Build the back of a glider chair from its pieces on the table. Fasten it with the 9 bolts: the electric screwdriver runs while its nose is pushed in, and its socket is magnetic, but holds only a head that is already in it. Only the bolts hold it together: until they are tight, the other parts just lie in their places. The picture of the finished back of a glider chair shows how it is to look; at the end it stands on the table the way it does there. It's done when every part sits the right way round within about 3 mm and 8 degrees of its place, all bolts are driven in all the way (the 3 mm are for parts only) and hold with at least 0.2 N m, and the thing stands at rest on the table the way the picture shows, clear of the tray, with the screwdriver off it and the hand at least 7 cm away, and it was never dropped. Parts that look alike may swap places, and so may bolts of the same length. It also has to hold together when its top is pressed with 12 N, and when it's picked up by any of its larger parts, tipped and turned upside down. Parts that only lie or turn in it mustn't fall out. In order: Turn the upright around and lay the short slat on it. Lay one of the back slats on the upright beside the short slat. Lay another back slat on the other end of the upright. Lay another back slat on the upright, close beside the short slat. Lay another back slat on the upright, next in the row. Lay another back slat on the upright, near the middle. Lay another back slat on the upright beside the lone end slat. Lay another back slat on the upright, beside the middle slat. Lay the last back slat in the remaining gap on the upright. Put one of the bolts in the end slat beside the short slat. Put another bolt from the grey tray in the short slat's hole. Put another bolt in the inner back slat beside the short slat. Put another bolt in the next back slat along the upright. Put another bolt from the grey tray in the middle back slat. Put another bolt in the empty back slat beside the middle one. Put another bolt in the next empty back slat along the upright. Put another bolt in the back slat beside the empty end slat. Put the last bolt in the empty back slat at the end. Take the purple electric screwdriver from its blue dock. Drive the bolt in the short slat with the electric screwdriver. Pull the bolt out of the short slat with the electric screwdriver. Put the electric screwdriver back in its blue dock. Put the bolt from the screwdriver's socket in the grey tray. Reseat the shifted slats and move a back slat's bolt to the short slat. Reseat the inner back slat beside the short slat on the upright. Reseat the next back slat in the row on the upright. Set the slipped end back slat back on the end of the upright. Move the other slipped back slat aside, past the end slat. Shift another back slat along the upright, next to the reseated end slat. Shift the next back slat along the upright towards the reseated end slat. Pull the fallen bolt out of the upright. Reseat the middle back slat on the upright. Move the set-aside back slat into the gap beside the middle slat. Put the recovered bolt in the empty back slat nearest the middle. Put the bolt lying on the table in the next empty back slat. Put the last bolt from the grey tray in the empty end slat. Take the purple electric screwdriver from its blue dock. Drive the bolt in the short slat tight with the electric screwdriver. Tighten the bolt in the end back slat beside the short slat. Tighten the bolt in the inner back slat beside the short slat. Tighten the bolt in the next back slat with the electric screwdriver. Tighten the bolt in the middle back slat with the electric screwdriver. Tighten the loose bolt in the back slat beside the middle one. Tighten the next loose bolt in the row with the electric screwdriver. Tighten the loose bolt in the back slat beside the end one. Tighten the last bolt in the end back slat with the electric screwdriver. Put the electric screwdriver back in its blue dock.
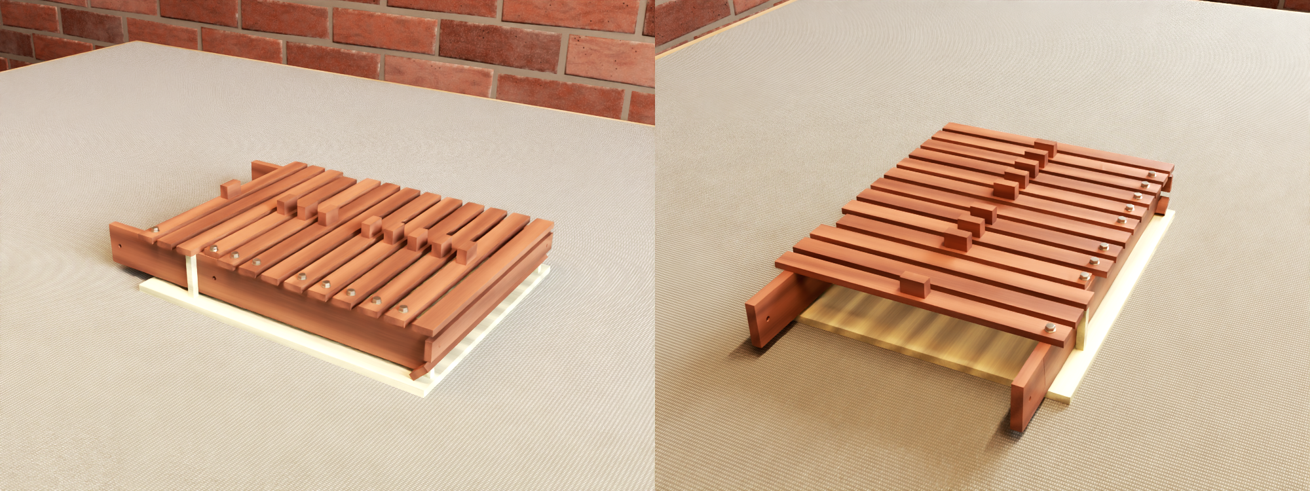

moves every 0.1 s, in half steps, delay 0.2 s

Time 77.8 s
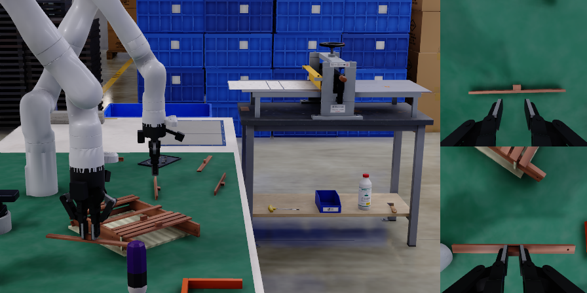C514 R427637606499600502597501477017e385493587 L447650772500600502509502400036e409503762

R528504601500458500500 L500500500
R528502601502458500500e566524523
R526504601502458500500
R526506601502458500500
R526508601500456500500
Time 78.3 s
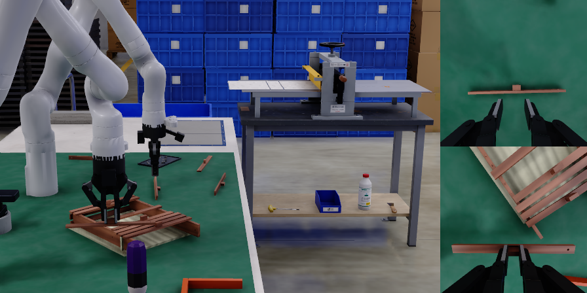C514 R435638633498600502599502517017e401498593 L447650772500600502509502400036e409503762

R528508601500456498500
R528510597500460498500
R527510589500462500500
R523512576500468500500
R517512562502474498500
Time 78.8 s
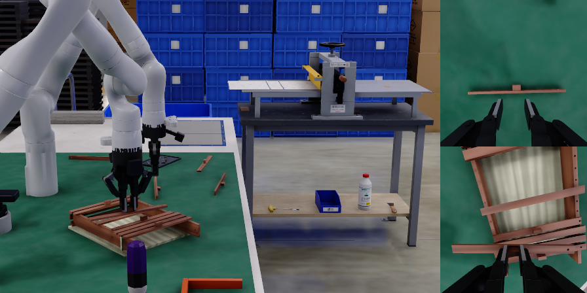C514 R442640659497600501584502554017e418507605 L447650772500600502509502400036e409503762

R510514541502482498500
R505512522502490500500
R503510508
R503508504
hold
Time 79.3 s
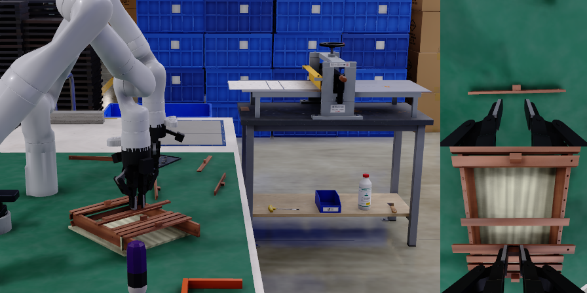C514 R445644671497600500573502568017e427514613 L447650772500600502509502400036e409503762

hold
hold
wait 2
R500500500498500500500
hold
hold
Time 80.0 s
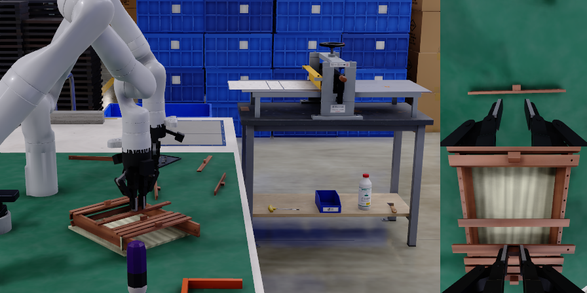C514 R446645672497600501573501568017e428515613 L447650772500600502509502400036e409503762

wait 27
R500506500 L506508499
R498516498502498500500 L518522496500498500500
R498524498 L523534495500496500500
R500522498502500500500 L523540495500496500500e545528492
R500516500502500500500 L518536498
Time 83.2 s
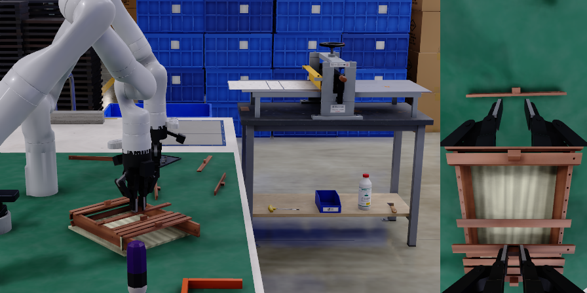C514 R446646672497600500573502568017e428516614 L449652772500600502509502400036e412504762

R500510500 L510528499500498500500
L498518498
R500504500 L484508498
L477500497
R502504502 L479498497
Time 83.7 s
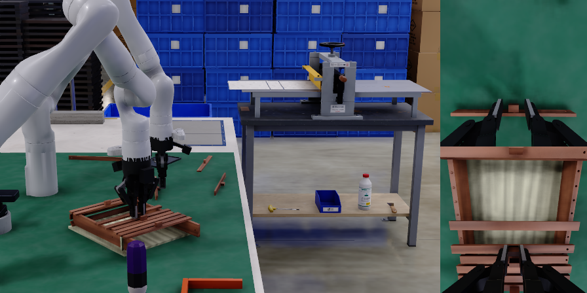C514 R446650672497600502573501569017e430517615 L453660771500600502512502401036e420510761

L477500497
R503504504 L480498499
L480498499
R500500502 L486500498
hold
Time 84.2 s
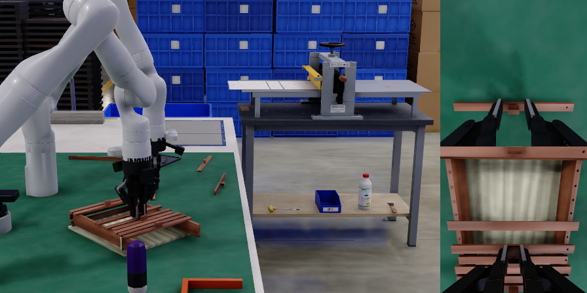C514 R446650672498600502573500568017e430518615 L447661770500600502512502401036e418508762

R500500500 L498500500
hold
L500500500500500500476
R500502498 L500500500
hold
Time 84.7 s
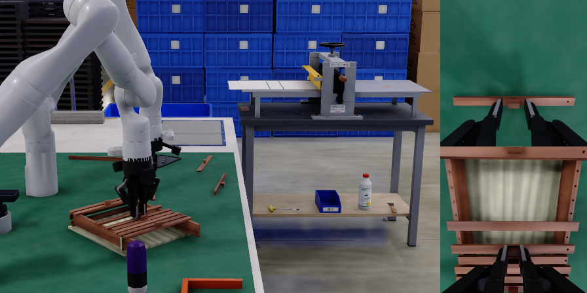C514 R446650672498600502573501569017e430518615 L445661770500600502512502401036e417508762

hold
hold
L500500500500500500494
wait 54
R500502500500500500515
R500502500500500500511
hold
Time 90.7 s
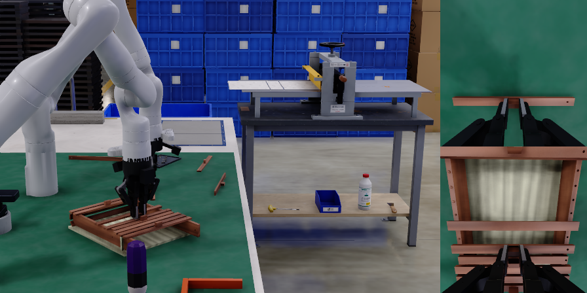C514 R446650672498600502573500569017e430517615 L445661770500600502512502401017e417508762

hold
R500494500500500500508 L500496500
R503478495 L500478498
R511462490500504500500 L499458496500498500500
R525464478500516500500 L500450488500490500500
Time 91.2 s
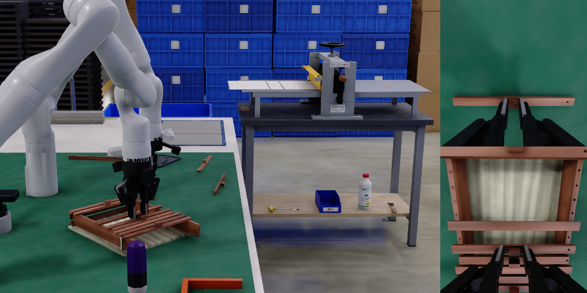C514 R446650672497600502573501569030e430518615 L444660770500600502512502401017e417508762

R537474465500530500500 L499454478500478500500
R552482452500540500500 L501458465500470500500e461482455
R559488445500546500500 L500462458500464500500
R564494441500550500500 L499468452500462502500
R564498439500550502500 L497474450500462502500e470494446
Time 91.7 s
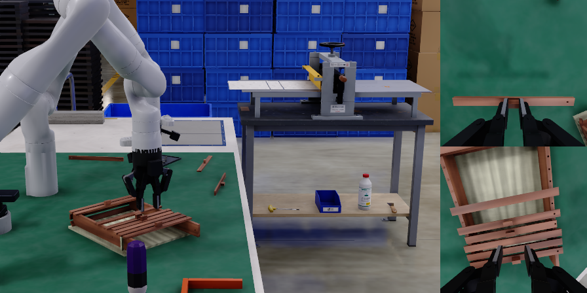C514 R453642665498600502585500553036e427514608 L444649765500600502526501403017e406501756

R568500436500550500500 L498476444500460500500e468498432
R568502434498550500500 L498478440500458500500e468502428
R564500437500550500500 L497480438500460500500e470506429
R558500435500548500500 L498486440500462502500
R551500434500548500500 L500490439500462502500
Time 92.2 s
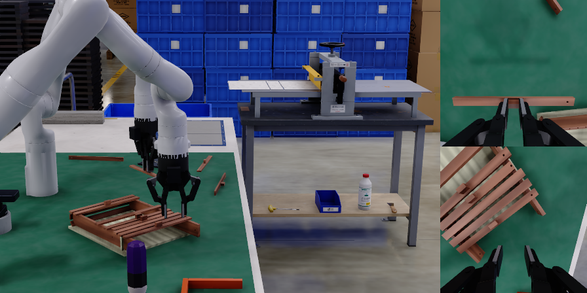C514 R471641648499600503600501509036e428514601 L444641751500600501560501420017e396500740

R547498433500548500500 L500492439500462500500
R544496425498548500500 L497494438500462500500
R540498422500548500500 L497498436500462500500
R537500416500550498500 L499500436500460500500
R528500411500552500500 L497500436500460500500
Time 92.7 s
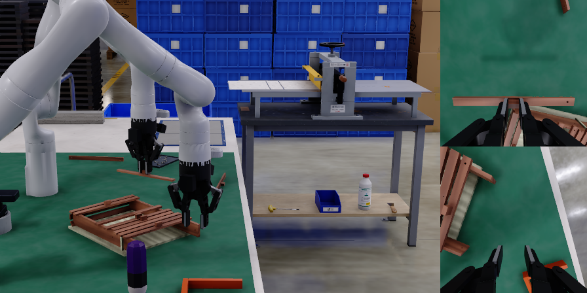C514 R486641627500600503592501460036e430516595 L444638733499600501586501449017e390501727

R520498412500550500500 L499498436500460500500
R515500407498552500500 L497500436500460502500
R511502408500552500500 L499500434500458500500
R511502406500552500500 L499500434500458500500e478526446
R513502403500554500500 L499500432500458500500
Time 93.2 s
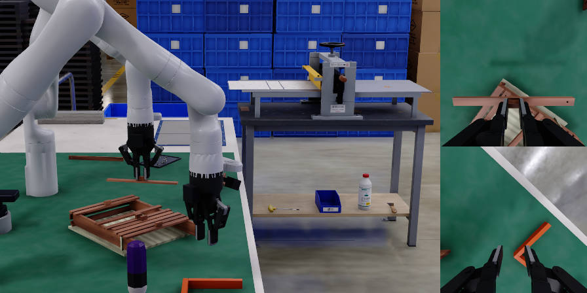C514 R491641606501600502566501425036e430516588 L443638717499600501598501481017e384505715

R513502407500554500500 L499502432498458500500
R511502406498552500500 L499504432498458500500
R511500406500552500500 L499504434500458500500
R511500406500554500500e503514463 L497506434500458500500
R513500403500554500500 L497510434498458500500
